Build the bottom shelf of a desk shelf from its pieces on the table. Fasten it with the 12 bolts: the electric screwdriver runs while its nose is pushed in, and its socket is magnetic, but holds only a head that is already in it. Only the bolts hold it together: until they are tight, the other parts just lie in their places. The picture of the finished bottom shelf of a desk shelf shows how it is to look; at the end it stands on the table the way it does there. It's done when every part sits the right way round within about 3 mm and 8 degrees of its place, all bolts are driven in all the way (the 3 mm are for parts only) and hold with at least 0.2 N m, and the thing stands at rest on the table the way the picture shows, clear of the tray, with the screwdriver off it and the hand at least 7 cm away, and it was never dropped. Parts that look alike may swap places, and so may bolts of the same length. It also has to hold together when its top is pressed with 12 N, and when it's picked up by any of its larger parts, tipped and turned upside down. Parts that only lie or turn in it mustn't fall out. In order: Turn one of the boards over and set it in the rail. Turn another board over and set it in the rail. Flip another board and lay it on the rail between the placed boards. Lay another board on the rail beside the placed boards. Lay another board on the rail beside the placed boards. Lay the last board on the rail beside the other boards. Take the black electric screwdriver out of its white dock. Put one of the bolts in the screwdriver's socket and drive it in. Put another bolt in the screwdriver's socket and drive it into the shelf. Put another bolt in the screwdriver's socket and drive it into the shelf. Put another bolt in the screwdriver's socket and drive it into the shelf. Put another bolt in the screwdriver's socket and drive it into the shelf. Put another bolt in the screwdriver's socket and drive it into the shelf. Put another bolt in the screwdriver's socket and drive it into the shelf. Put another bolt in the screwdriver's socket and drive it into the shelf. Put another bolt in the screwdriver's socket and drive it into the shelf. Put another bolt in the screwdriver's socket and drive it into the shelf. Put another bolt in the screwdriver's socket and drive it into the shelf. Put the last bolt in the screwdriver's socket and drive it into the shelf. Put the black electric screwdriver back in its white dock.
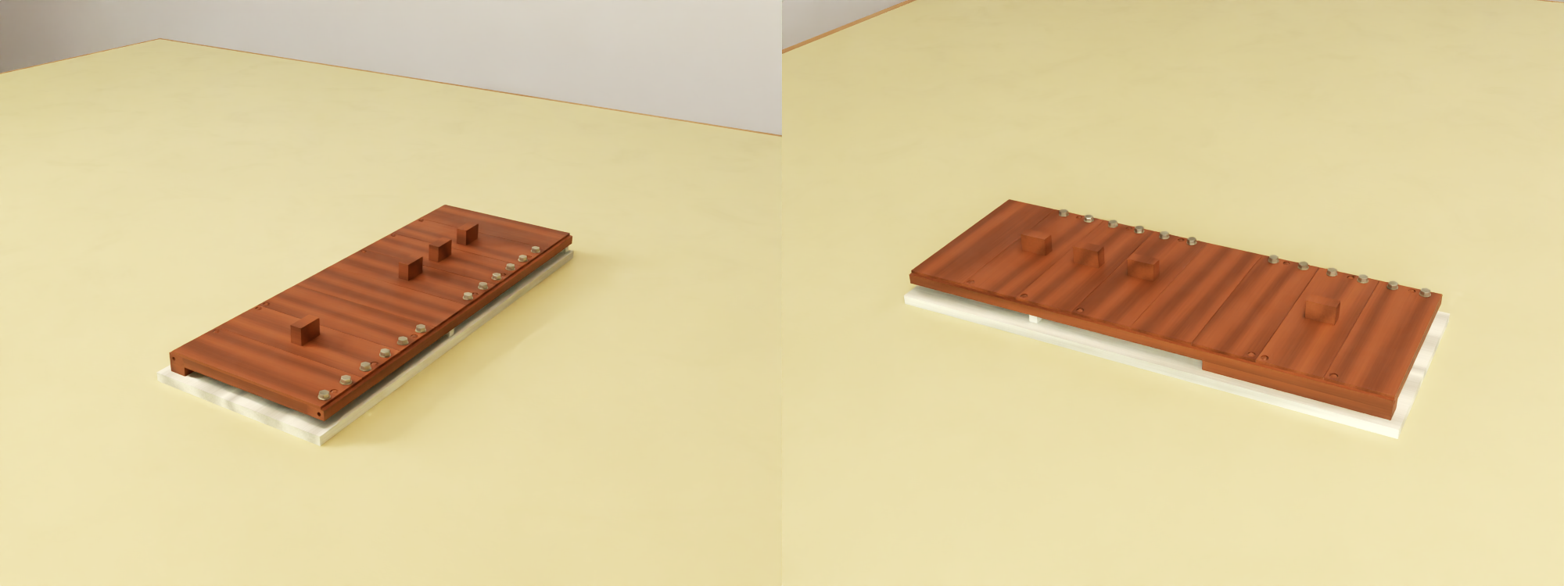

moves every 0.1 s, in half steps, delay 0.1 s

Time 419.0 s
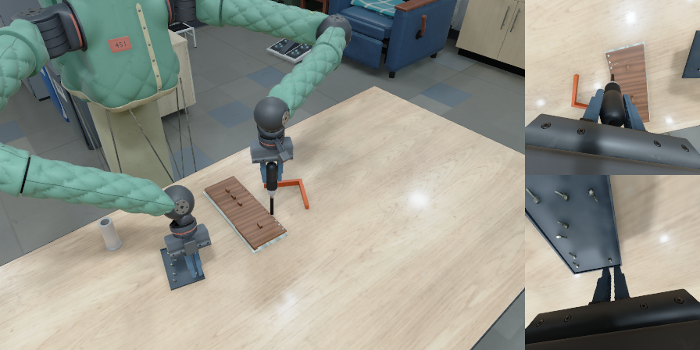C541 R453732412516593467591499542008e338615409 L504694464499600500401499485032e555631580

hold
hold
hold
hold
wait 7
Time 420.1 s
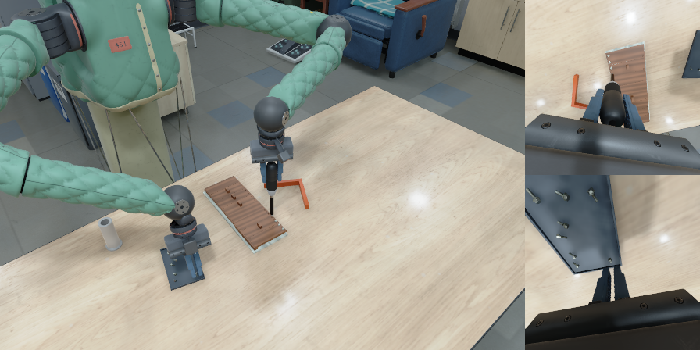C541 R453732412516593467591499542008e338615409 L504694464499600500401499485032e555631580

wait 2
L500498502
L500500502
L500502502
L498502502
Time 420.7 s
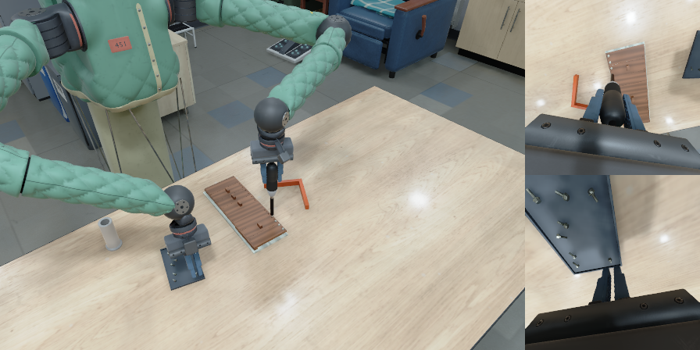C541 R453732412516593467591499542008e338615409 L504694464499600500401499485032e555631580

L498502502
L500502502
hold
hold
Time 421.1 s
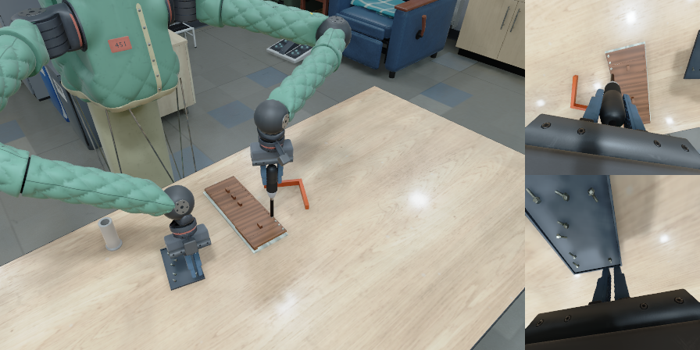C541 R453732412516593467591499542008e338615409 L504696464499600500401499485032e555632580

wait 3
L498496502
L498500502
hold
L500498502
